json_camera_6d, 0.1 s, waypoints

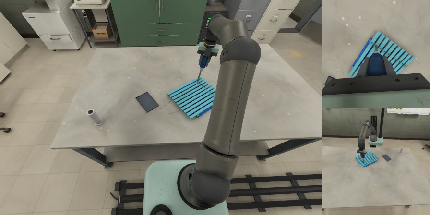R 267 -278 795, -1 57 82, 96 23 -15, 33. Base. Camera 670, 0 -57 -82
{"arm": {"position": [0.267, -0.278, 0.795], "rotation": [0.277, -0.789, 0.548, 0.961, 0.231, -0.154], "gripper": 0.033}, "base": [0.000, 0.000, 0.000]}

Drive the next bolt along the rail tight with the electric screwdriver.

{"arm": {"position": [0.268, -0.279, 0.790], "rotation": [0.273, -0.787, 0.553, 0.962, 0.225, -0.154], "gripper": 0.024}, "base": [0.000, 0.000, 0.000]}
